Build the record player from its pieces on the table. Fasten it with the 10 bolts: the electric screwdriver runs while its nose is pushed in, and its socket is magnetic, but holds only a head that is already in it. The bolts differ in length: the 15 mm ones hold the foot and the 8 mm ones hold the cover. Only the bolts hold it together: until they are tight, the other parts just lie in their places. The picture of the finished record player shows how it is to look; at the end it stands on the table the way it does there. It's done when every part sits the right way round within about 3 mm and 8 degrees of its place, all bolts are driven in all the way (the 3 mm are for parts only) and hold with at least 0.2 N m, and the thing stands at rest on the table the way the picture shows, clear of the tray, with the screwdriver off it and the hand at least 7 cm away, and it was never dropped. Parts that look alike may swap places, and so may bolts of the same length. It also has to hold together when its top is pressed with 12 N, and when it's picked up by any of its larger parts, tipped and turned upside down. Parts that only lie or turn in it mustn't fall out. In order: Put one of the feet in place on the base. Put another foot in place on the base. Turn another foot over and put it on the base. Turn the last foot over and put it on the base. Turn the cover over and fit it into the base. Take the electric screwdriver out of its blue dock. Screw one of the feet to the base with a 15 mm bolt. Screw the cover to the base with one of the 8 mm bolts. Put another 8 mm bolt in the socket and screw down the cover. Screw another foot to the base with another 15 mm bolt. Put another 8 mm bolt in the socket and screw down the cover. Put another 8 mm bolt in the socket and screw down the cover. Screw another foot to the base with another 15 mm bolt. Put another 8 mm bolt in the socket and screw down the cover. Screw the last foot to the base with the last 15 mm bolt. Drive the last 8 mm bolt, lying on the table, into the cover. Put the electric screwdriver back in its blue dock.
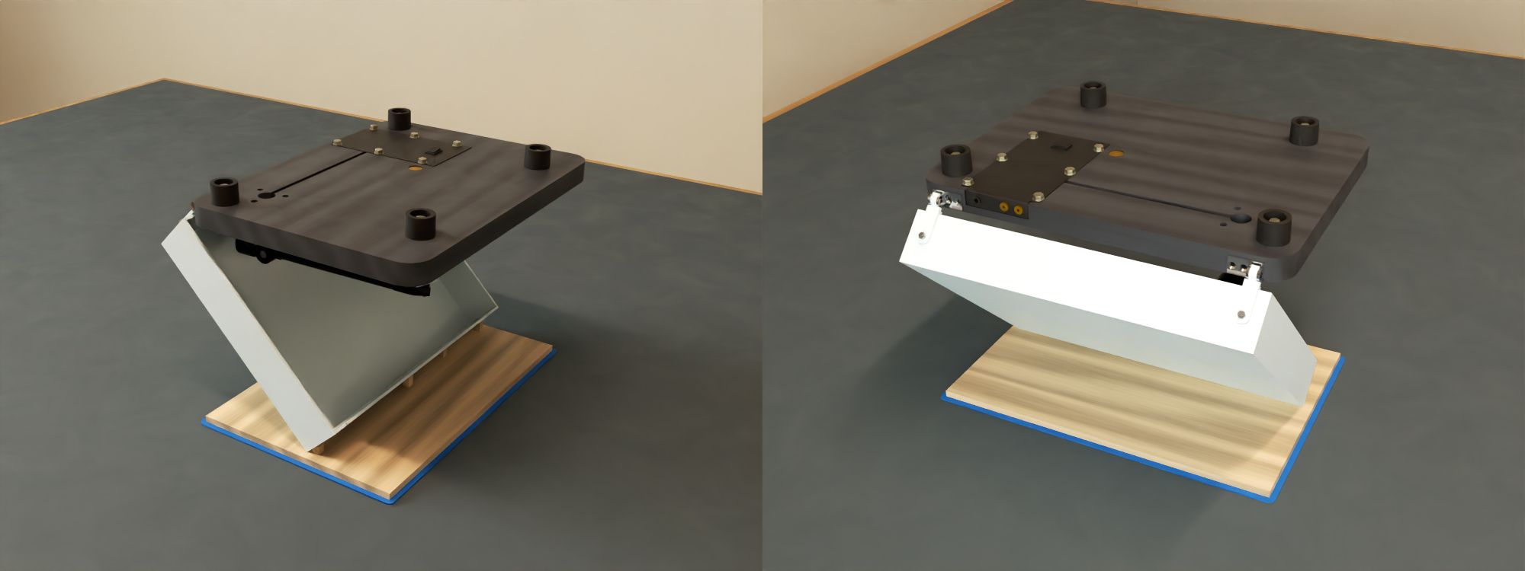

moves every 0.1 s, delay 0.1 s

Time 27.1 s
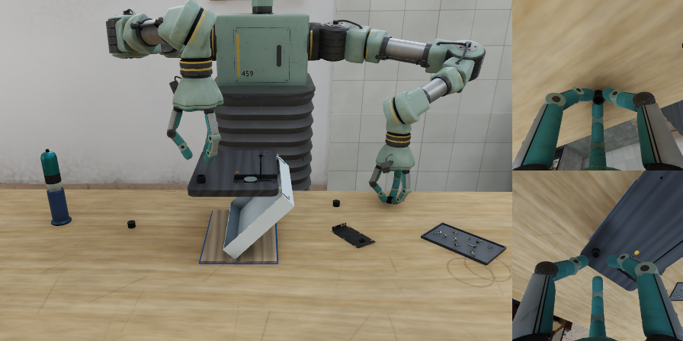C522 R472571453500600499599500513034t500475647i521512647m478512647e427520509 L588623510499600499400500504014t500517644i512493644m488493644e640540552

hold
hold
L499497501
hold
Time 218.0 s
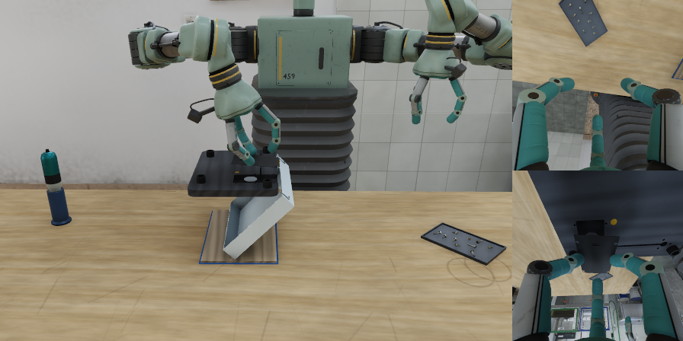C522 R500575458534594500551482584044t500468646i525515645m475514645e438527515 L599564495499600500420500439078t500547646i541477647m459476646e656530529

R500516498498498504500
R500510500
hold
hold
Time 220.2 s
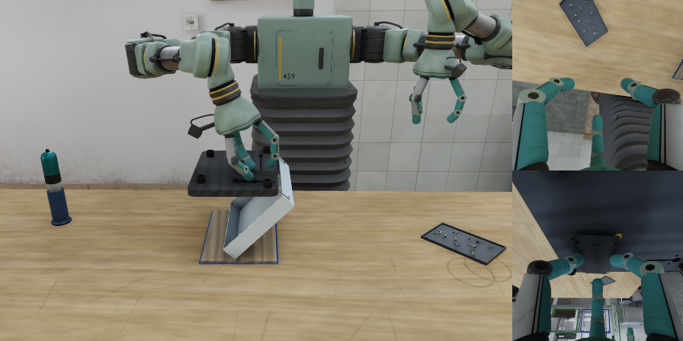C522 R500582459536593497552483584044t500468646i525515645m475514645e435532517 L599564495499600500420500439078t500547646i541477647m459476646e656530529

hold
R499499500500498500500
R499499499499496500500
R499499499499495500500
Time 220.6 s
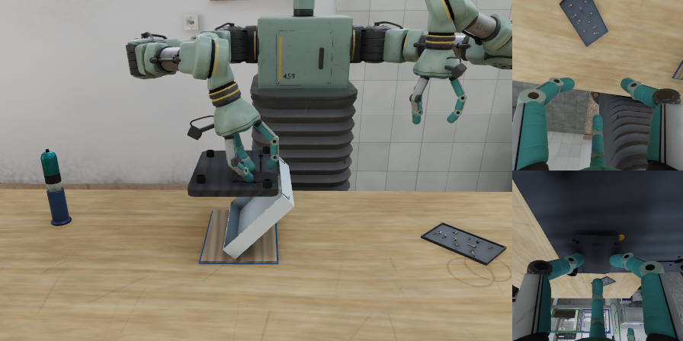C522 R499582458536593497551483584044t500468646i525515645m475514645e435532516 L599564495499600500420500439078t500547646i541477647m459476646e656530529

R499499499500495500500
R499499500500496500500
R499499500500497500500
R499500501500498500500
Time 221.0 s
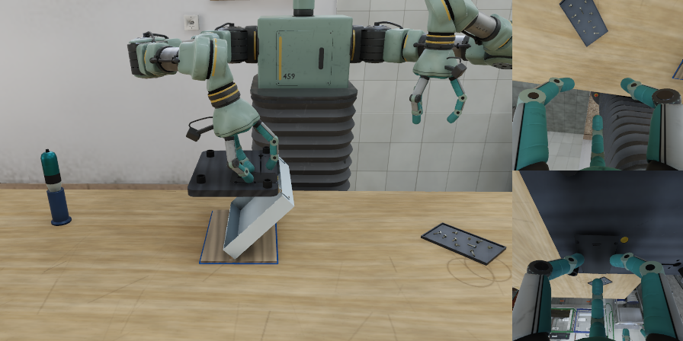C522 R499582458536593499546483587044t500469646i525515645m475514645e436532516 L599564495499600500420500439078t500547646i541477647m459476646e656530529

R500500502
hold
hold
hold
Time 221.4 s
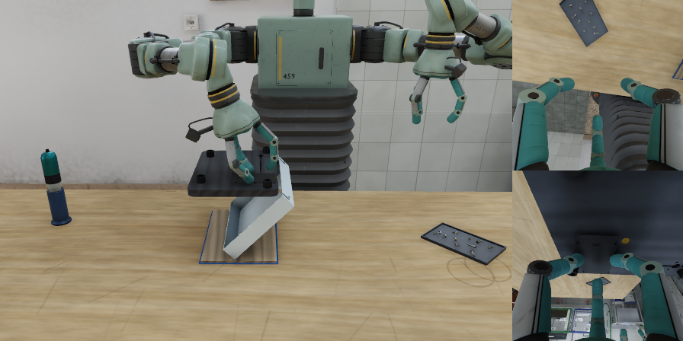C522 R499582458536593499545483588044t500469646i525515645m475514645e437532516 L599564495499600500420500439078t500547646i541477647m459476646e656530529

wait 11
R500499501500501500500
R500498501
Ri500499500m500500501
R501498502t500499500i502501500m498502501
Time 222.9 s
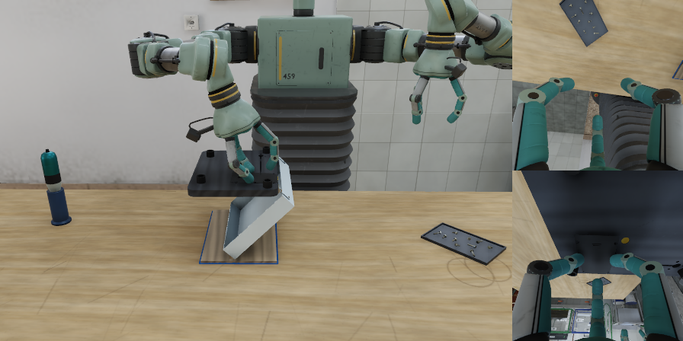C522 R499582458536593499546483587044t500469646i525515645m475514645e436532516 L599564495499600500420500439078t500547646i541477647m459476646e656530529

Rt500497501i504502501m496503502
Ri504502501m496503501
Rt500496501i505502501m495502501
R501499501i503501501m498501500
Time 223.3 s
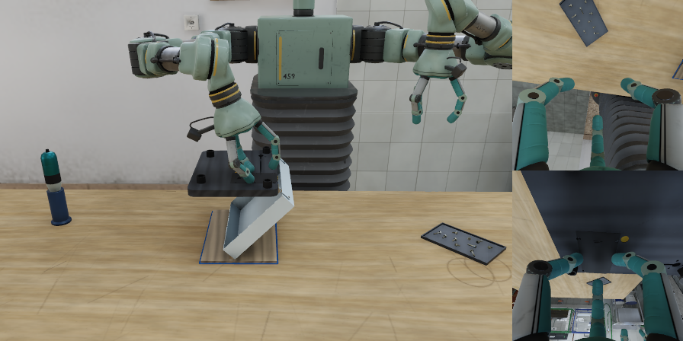C522 R500582458536593499546483587051t500466647i529517646m471517647e436532516 L599564495499600500420500439078t500547646i541477647m459476646e656530529

Rt500495500i505502501m497502500
R501499501t500497500m499501500
R500498501t500497500i505503500m497502500
R500497501i505504500m498501500
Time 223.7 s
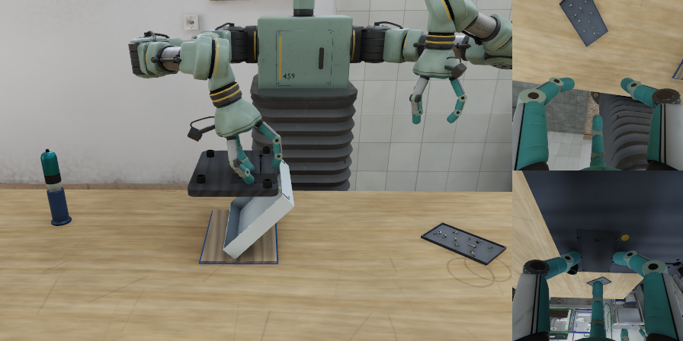C522 R500582458536593499546483587058t500462647i532518646m468519647e437532516 L599564495499600500420500439078t500547646i541477647m459476646e656530529

R500494502i506504500m497501500
R500490502t500499500i505503500m498501500
R500484502t500497500m496502500
R499480501t500498500i500500501m498501500
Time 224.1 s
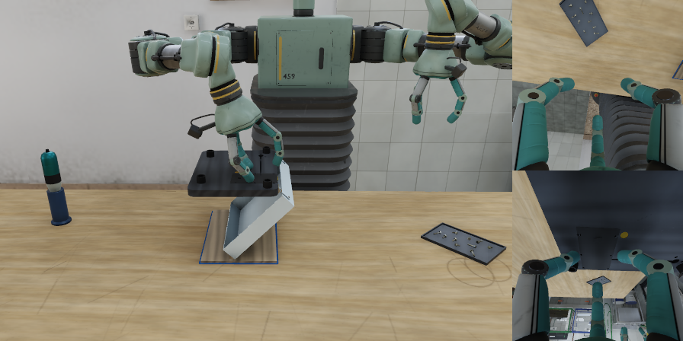C522 R500579458536593499546483587065t500461647i537521646m466520647e437530516 L599564495499600500420500439078t500547646i541477647m459476646e656530529

R499477501t500492500i504502500m493504500
R499477501t500498500i500499500m498501500
R500479501t500491500i507504500m492505500
R500484502t500492500i507504500m493504500
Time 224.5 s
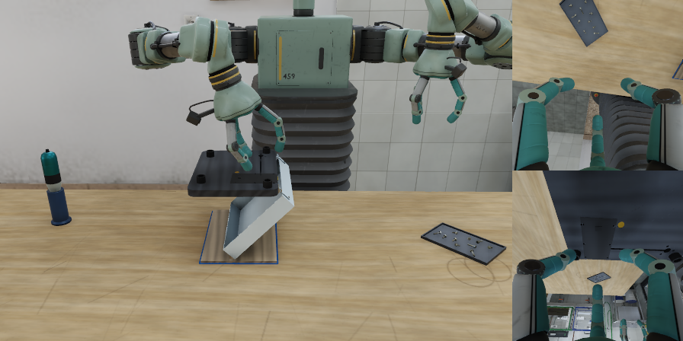C522 R500572458536593499546483587074t500455647i539522647m461522647e437526516 L599564495499600500420500439078t500547646i541477647m459476646e656530529

R500489502i506504500
hold
hold
hold
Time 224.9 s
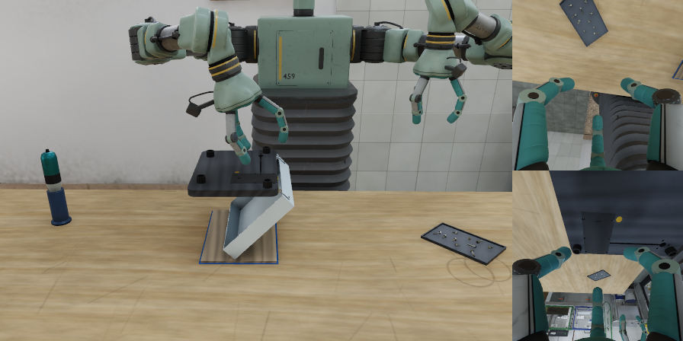C522 R500569458536593499546483587088t500448647i545526647m455526647e438524516 L599564495499600500420500439078t500547646i541477647m459476646e656530529

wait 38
R498499502t500501500i499499500m501499500
R491499503i499500500m501500500
R481499506500502501500
R468498510501503503500t500504500i495497500m505497500
R457498513501504504500t500504500i494496500m506497500
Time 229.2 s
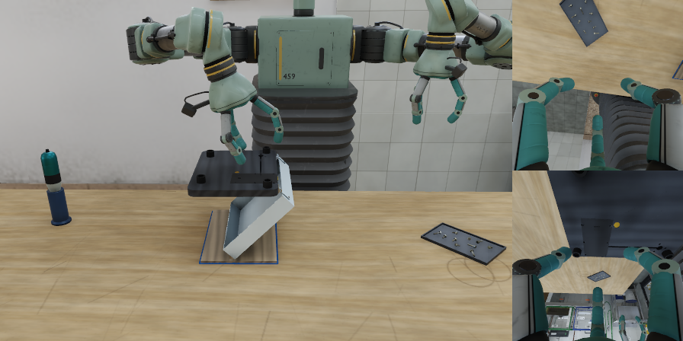C522 R495570459535594499547483587085t500449647i543525647m456525647e434524518 L599564495499600500420500439078t500547646i541477647m459476646e656530529

R448497516501505504500t500505499i494496499m506496499
R443498517501505505500t500505499i495497499m505497499
R440498518501505505500t500501500i501501500m499500500
R440499518501505505500t500500501i500500501m500500501
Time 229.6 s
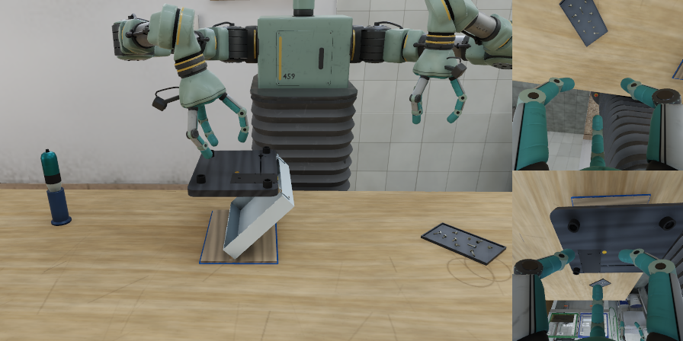C522 R473569465529596498554486583073t500454646i538522646m462522646e423522526 L599564495499600500420500439078t500547646i541477647m459476646e656530529

R440498518501506505500t500500501i502501501m498501501
R440498518501506505500i499500500m501500500
R440498519502505505500t500504499i495497499m505497499
R440498519502505505500t500504499i494496499m506496499
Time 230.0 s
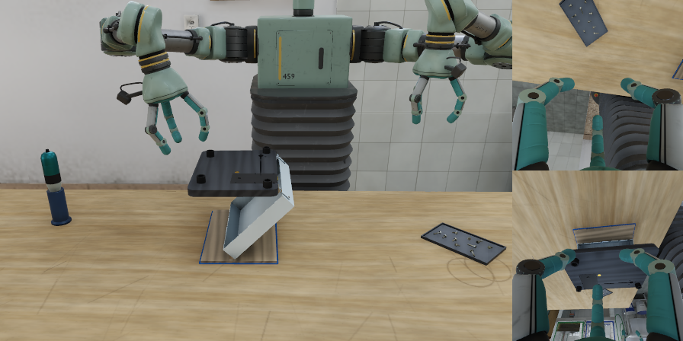C522 R455569470524597497559487579072t500455647i538522646m462522646e413521536 L599564495499600500420500439078t500547646i541477647m459476646e656530529

R440498518502505506500t500505499i494496499m506496499
R441498517501506506500t500504500i495497500m505497500
R441498517501506506500t500505500i495498500m505498500
R441498517501506505500t500501501i501501501m499501501
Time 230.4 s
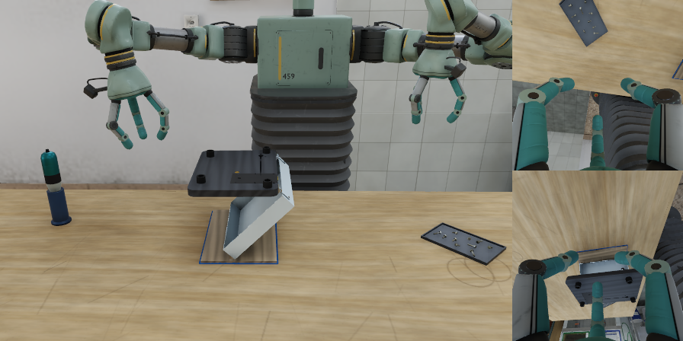C522 R431569476517599497566491574056t500462646i530518646m470518646e406520546 L599564495499600500420500439078t500547646i541477647m459476646e656530529

R441498517501505505500
R441498518501505505500t500501501i502501501m498501501
R441497518501505506500
R441497518502506506500t500503500i499499500m502499500
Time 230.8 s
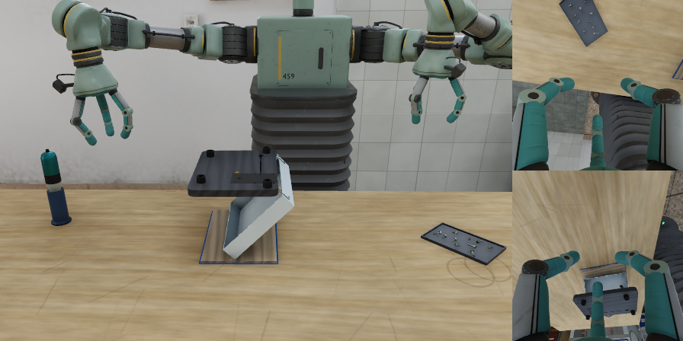C522 R413569481512599498570493571060t500462647i533519647m467519647e401520553 L599564495499600500420500439078t500547646i541477647m459476646e656530529

R441497517502506506500t500504499i495497499m505497499
R441497517502506505500i497498500m503498500
R442498517501506506500t500504499i495497499m504497499
R445499517501505506500t500505499i496497499m504497499
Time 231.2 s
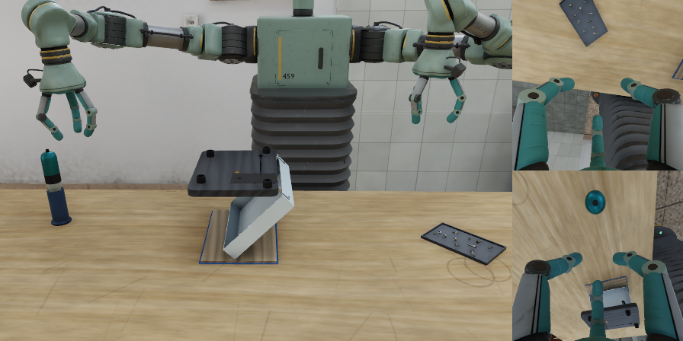C522 R392568487506600499576496565051t500466646i529517646m471517646e400519557 L599564495500600500420500439078t500547646i541477647m459476646e656530529

R452504515501505505500t500505499i495497498m505497498
R461508513501504504500t500499501i501501501m499501501
R474513509
R486515505500501503500i503502501
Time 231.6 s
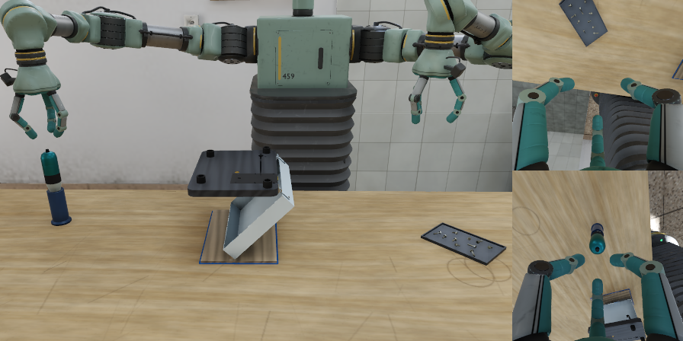C522 R376572491501600500579499561049t500467647i528516647m472516647e399520558 L599564495500600500420500439078t500547646i541477647m459476646e656530529

R495511503
R500505501
hold
hold
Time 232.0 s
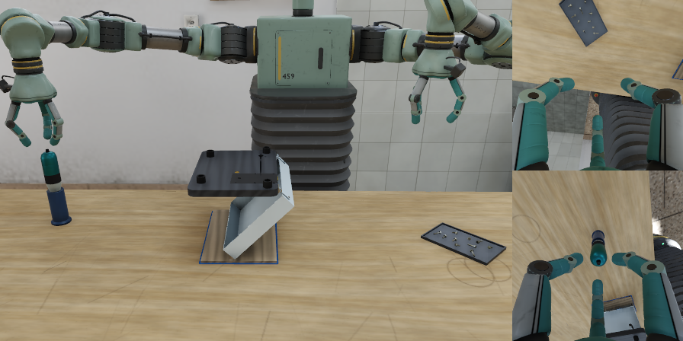C522 R375575491500600500579500561050t500467647i528517646m471516647e398521558 L599564495500600500420500439078t500547646i541477647m459476646e656530529

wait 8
R501500501
R502506500
R504514500
R504522500501500499500
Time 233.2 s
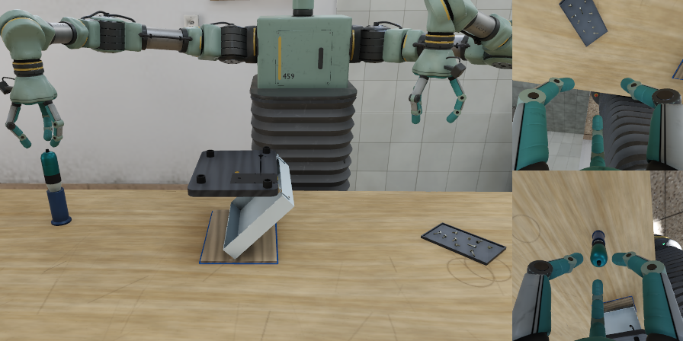C522 R375577491500600500579500561050t500467647i529517646m471516647e398522558 L599564495500600500420500439078t500547646i541477647m459476646e656530529

R503527501
R502533501
R502536500t500501500i499499500m501500500
R502539501
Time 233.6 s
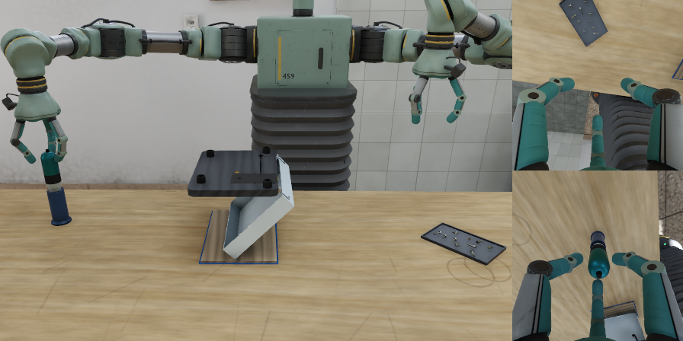C522 R376588491501600501579499561050t500467647i528517646m472517647e398527558 L599564495500600500420500439078t500547646i541477647m459476646e656530529

R502538501
R501533501
R501525501
R501514501
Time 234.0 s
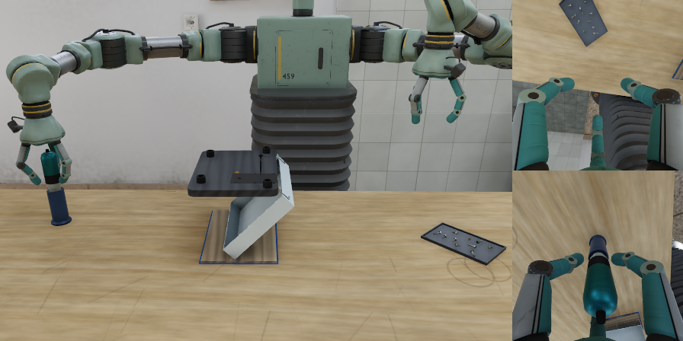C522 R376601491501600501579499561048t500468647i528516646m472516647e398533557 L599564495500600500420500439078t500547646i541477647m459476646e656530529

hold
hold
hold
hold
hold
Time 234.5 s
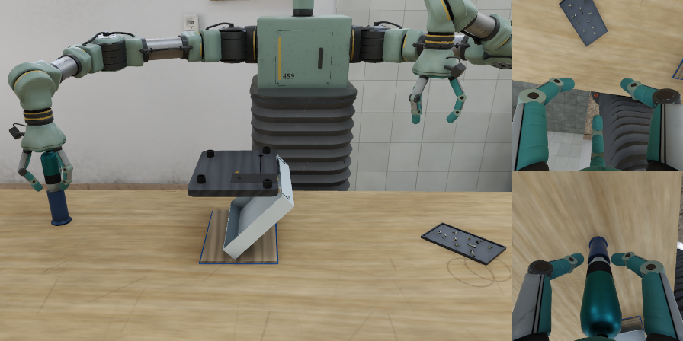C522 R376602491501600501579499561048t500468647i528516646m472516647e398534557 L599564495500600500420500439078t500547646i541477647m459476646e656530529

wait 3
Rt500501500m501499500
R502501501i499500500
R503503501
R503505501499500501500
R502505501
hold
